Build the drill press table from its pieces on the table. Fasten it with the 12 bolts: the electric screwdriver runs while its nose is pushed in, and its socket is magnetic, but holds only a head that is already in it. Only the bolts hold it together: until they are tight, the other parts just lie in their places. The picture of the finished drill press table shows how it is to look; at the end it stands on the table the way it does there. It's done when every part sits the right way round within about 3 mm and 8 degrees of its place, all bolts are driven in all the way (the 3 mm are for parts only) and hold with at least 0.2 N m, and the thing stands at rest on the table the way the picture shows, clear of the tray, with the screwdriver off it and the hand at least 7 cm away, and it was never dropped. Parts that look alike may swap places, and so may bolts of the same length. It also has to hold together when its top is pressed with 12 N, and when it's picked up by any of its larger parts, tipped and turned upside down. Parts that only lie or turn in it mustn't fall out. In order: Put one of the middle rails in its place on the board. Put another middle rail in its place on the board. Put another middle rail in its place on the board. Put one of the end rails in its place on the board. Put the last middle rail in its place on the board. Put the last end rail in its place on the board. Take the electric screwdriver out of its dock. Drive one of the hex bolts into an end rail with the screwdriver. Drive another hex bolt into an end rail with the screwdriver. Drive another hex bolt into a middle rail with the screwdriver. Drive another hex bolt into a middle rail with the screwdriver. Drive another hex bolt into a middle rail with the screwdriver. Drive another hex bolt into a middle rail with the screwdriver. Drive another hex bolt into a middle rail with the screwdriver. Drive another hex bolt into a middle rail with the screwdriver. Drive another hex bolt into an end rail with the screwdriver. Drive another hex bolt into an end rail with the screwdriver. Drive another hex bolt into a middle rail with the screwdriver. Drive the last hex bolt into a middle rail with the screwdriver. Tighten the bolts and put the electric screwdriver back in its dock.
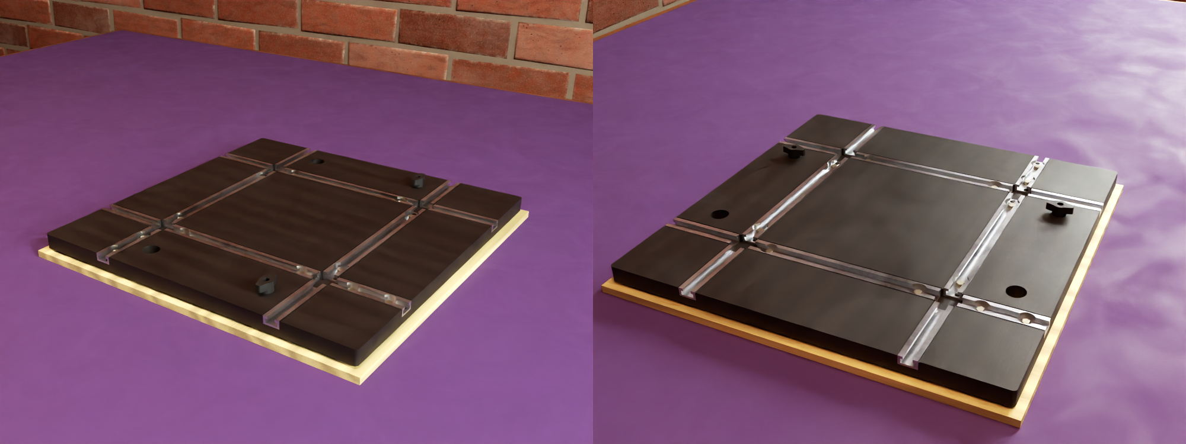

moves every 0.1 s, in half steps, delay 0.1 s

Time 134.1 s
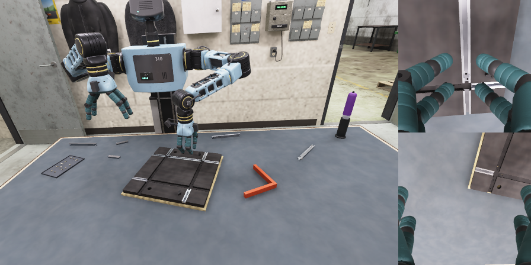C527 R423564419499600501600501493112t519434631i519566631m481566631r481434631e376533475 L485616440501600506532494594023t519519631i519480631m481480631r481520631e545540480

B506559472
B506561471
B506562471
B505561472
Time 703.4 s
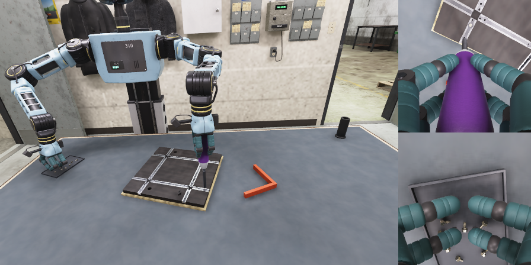C527 R335634439494599489414501551006t519489609i519511609m481511609r481489609e295543496 L499590392500600500483500599011t519513630i519487629m481491629r481510629e510531469

Li503521489m503515493r503487494
Li503521489m503515492r503487494
Li503521489m503515492r503487494
Li503521489m503515492r503487494
Li503521489m503515493r503487494
Li503521489m503515493r503487494
Li503521489m503515493r503487494
Li503521489m503515492r503487494
Li503521489m503515492r503487494
Li503521489m503515492r503487494
Li503521489m503515492r503487494
Li503521489m503515492r503487494
Li503521489m503515492r503487494
Li503521489m503515492r503487494
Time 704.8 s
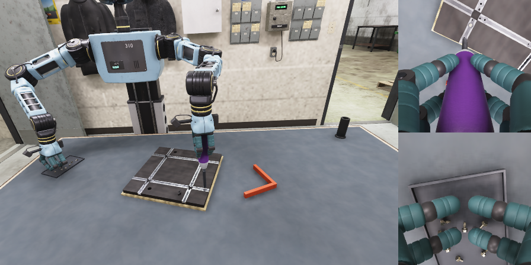C527 R335634439494599489414501551006t519489609i519511609m481511609r481489609e295543496 L499590392500600500483500599011t519513630i519487629m481491629r481510629e510531469

Li503521489m503515492r503487494
Li503521489m503515492r503487494
Li503521489m503515492r503487494
Li503521489m503515492r503487494
Li503521489m503515492r503487494
Li503521489m503515492r503487494
Li503521489m503515492r503487494
Li503521489m503515492r503487494
Li503521489m503515492r503487494
Li503521489m503515492r503487494
Li503521489m503515492r503487494
Li503521489m503515492r503487494
Li503521489m503515492r503487494
Li503521489m503515492r503487494
Li503521489m503515492r503487494
Li503521489m503515492r503487494
Li503521489m503515492r503487494
Li503521489m503515492r503487494
Li503521489m503515492r503487494
Li503521489m503515492r503487494
Li503521489m503515492r503487494
Li503521489m503515492r503487494
Li503521489m503515492r503487494
Li503521489m503515492r503487494
Li503521489m503515492r503487494
Li503521489m503515492r503487494
Li503521489m503515492r503487494
Li503521489m503515492r503487494
Li503521489m503515492r503487494
Li503521489m503515492r503487494
Li503521489m503515492r503487494
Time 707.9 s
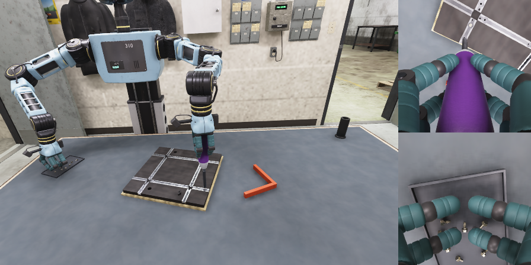C527 R335634439494599489414501551006t519489609i519511609m481511609r481489609e295543496 L499590392500600500483500599011t519513630i519487629m481491629r481510629e510531469

Li503521489m503515492r503487494
Li503521489m503515492r503487494
Li503521489m503515492r503487494
Li503521489m503515492r503487494
Li503521489m503515492r503487494
Li503521489m503515492r503487494
Li503521489m503515492r503487494
Li503521489m503515492r503487494
Li503521489m503515492r503487494
Li503521489m503515492r503487494
Li503521489m503515492r503487494
Li503521489m503515492r503487494
Li503521489m503515492r503487494
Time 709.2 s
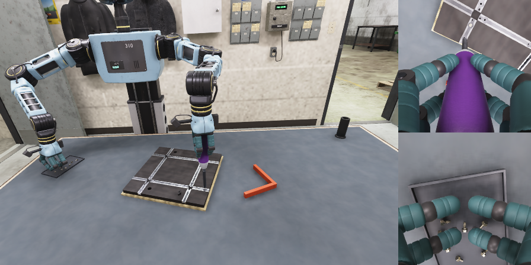C527 R335634439494599489414501551006t519489609i519511609m481511609r481489609e295543496 L499590392500600500483500599011t519513630i519487629m481491629r481510629e510531469

Li503521489m503515492r503487494
Li503521489m503515492r503487494
Li503521489m503515492r503487494
R500502502 L500496502i503521489m503515492r503487494
R500508500e506498491 L498500502i503521489m503515492r503487494
R498512500 L498502500i503521489m503515492r503487494
R498512498 L498504502i503521489m503515492r503487494
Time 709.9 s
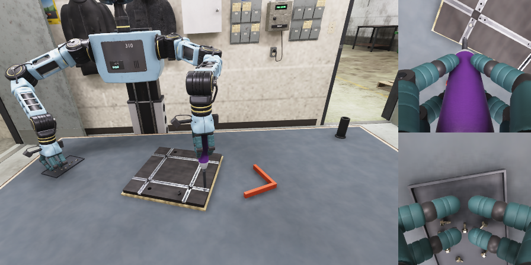C527 R335634439494599489414501551006t519489609i519511609m481511609r481489609e296543496 L499590392500600500483500599011t519513630i519487629m481491629r481510629e509531468

R498510500 L500504502i503521489m503515492r503487494
L500502502i503521489m503515492r503487494
R500504502t500501500i500499500m500498499r500502499 L500500502i503521489m503515492r503487494
Rt500502499i500497498m500496498r500504498 L497500504i503521489m503515492r503487494
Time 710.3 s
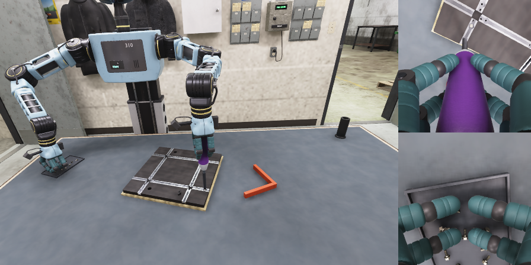C527 R335636438494599489414501551006t519489609i519511609m481511609r481489609e296543495 L499592392500600500483500599011t519513630i519487629m481491629r481510629e509531468

L497500504i503521489m503515492r503487494
Rt500502499i500497498m500497498 L497500504i503521489m503515492r503487494
Rt500502499i500497499m500498499r500502499 L499500504i503521489m503515492r503487494
R500498502 L499500504i503521489m503515492r503487494
